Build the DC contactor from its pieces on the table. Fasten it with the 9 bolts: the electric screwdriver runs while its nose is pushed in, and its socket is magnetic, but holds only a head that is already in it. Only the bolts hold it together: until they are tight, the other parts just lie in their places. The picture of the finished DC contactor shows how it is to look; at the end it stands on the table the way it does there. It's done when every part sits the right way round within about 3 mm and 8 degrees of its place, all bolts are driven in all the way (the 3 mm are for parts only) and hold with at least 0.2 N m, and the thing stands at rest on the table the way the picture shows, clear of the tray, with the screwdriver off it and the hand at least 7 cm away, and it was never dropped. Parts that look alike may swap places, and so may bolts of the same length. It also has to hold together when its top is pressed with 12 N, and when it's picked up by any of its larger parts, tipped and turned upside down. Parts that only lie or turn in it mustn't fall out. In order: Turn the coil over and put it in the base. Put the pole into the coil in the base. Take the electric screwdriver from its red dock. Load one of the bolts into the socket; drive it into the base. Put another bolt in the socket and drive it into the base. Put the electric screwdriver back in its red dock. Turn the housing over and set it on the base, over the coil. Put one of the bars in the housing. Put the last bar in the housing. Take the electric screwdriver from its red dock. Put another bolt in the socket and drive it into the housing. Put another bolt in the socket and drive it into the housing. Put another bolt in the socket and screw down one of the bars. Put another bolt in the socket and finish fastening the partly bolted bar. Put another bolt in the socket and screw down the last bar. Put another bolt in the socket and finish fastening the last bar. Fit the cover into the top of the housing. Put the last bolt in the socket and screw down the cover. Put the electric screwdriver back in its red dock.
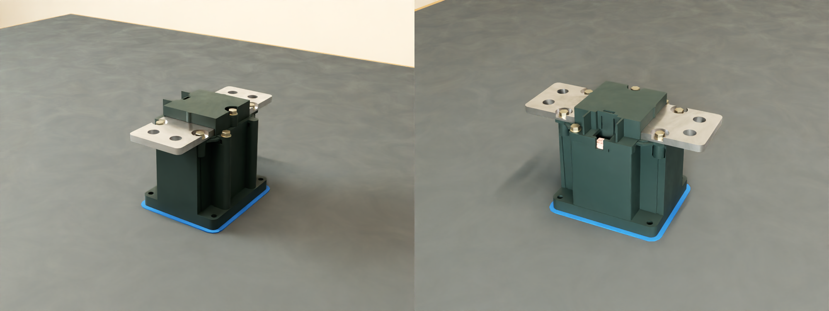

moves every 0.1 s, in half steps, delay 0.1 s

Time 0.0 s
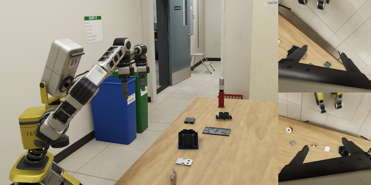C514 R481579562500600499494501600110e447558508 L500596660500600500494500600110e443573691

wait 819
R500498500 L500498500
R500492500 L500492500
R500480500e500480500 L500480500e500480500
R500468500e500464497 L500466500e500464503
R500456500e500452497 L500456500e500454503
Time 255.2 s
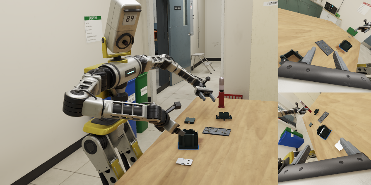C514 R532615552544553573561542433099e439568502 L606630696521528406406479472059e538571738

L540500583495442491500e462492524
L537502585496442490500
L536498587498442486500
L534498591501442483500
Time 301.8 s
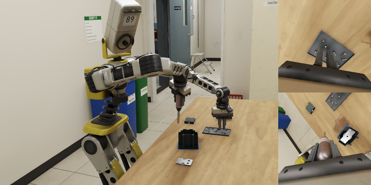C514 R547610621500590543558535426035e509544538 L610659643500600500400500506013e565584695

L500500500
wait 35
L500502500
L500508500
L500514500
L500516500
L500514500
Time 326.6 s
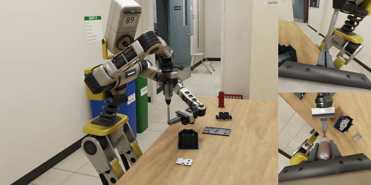C514 R534601631499600500557501418035e509524567 L533641631411516458457500590003e550603712

hold
hold
hold
R501502501
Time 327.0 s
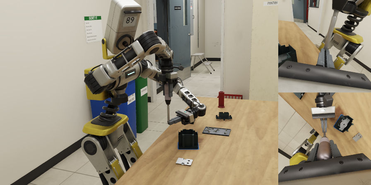C514 R533602631499600500557501418035e509524567 L533641631411516458457500590004e550603712

R501498501 L499498499
R500496500
hold
hold
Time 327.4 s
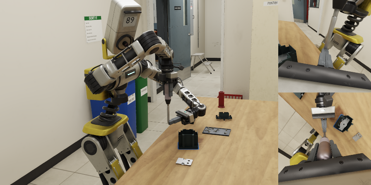C514 R533601631499600500557501418035e509524567 L533640631411516458457500590000e550603712

R501500501
hold
hold
hold
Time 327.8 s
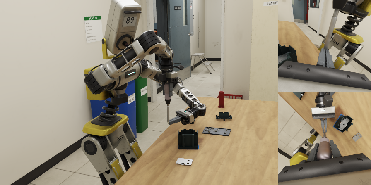C514 R533601631499600500557501418035e509524567 L533640631411516458457500590003e550603712

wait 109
L500500500500500500514
L500500500500500500509
hold
hold
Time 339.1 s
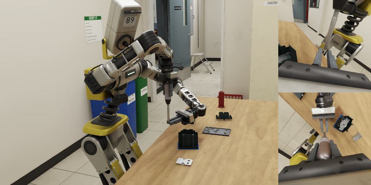C514 R534601631499600500557500418035e509524567 L533640631411516458457500590017e550603712

R500496500 L501500501
R500486500 L511498506
R500476497 L525496510503500500500
R508476485 L543496515511498498500
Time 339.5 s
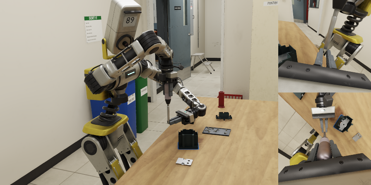C514 R534600631499600500557500418035e509524567 L534640631411516458457500590012e550603712

R517482465 L556500520522496494500
R530494440 L557504518537494490500
R539504421 L552508512550490490503
R542510416 L549510509556484487500e520462501
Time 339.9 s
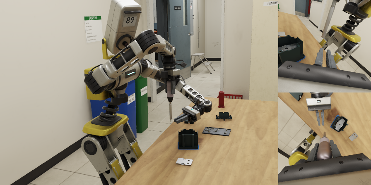C514 R537597624500600500557500418035e508523561 L545640635413526458454488588012e552599712

R539512421 L549510509556480484497
R530516440 L549510509553478484500
R519522461e498510480 L549512509552476485500
R508530482 L552512509550474484500
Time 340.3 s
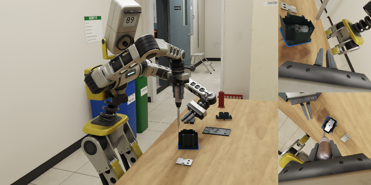C514 R545600608499600500557501418035e507527550 L555642637422550463441460570012e556592712

R503534494 L550512511549470482500
R500532500 L552512509548468481500
R500524503 L552512509546466479500
R500516500 L552512509542464478500
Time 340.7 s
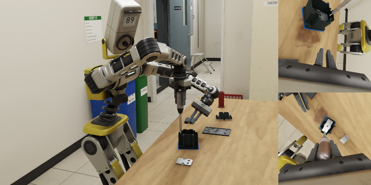C514 R546607606499600500557501418035e508530549 L566645640437572470423448538012e558587711

R500512500 L552512509539462478500
R499506501 L553510511538458476500
L552512509535458476500
L550512511532456476500
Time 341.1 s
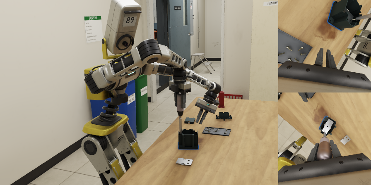C514 R546610606499600500557501418035e509531549 L578648642457588479410456499012e560583710

L552512509531454475500
L552514509528454472500
L552516509525454471500
L553520511520456471500e508492488
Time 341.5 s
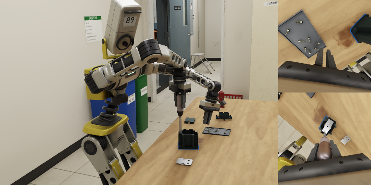C514 R546610606499600500557500418035e509531549 L589650644480597490411478461012e562580708

L550524511515460472500
L534528507511474482500
L517528504506488492500
L507524502
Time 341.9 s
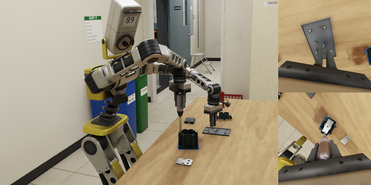C514 R546610606499600500557500418035e509531549 L599655646499600499423499436012e563580705

L503518500
L500510500
hold
hold
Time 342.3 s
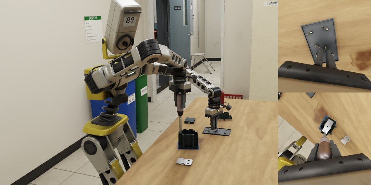C514 R546610606499600500557500418035e509531549 L600659646500600501424501435012e563582704

hold
hold
hold
hold
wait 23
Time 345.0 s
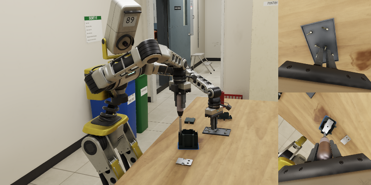C514 R546610606499600500557500418035e509531549 L600659646500600500424501435012e563582704

hold
hold
hold
hold
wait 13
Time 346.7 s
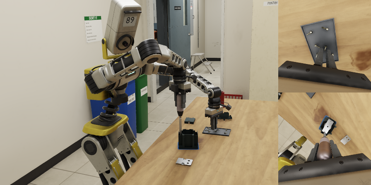C514 R546610606499600500557500418035e509531549 L600659646500600500424501435012e563582704

hold
hold
hold
hold
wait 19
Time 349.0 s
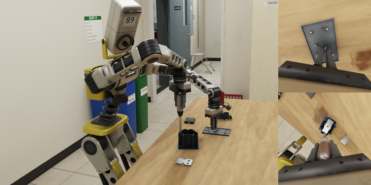C514 R546610606499600500557500418035e509531549 L600659646500600500424501435012e563582704

hold
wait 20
L500504500
R499500499 L499512499
R499502499 L499516499
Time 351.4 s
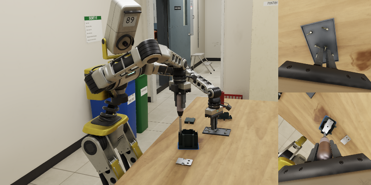C514 R546610606499600500557500418035e509531549 L600660646500600500424500435012e563582704

R500502500 L500516500
R500502500 L501510501
L500506500
R500500500
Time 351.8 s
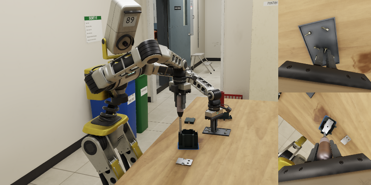C514 R546611606499600500557500418035e509531549 L600663646500600500424500435012e563583703

R500502500
L500502500500498500489
hold
L500500500
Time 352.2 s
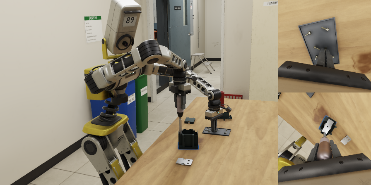C514 R546612606499600500557500418035e509532549 L600663646500600500425501434003e563583703

hold
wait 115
R500500500 L500496500
R500504500 L500486500
R500508500 L493472498496504501500
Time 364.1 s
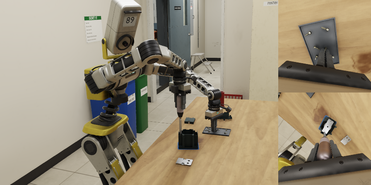C514 R546612606499600500557500418035e509532549 L600662646500600500425501434003e563583703

R500510500 L479460495491512508500
R499510501 L464456493484522515500
R499510501 L450462489475532520500
R500512500 L441472489469540523500
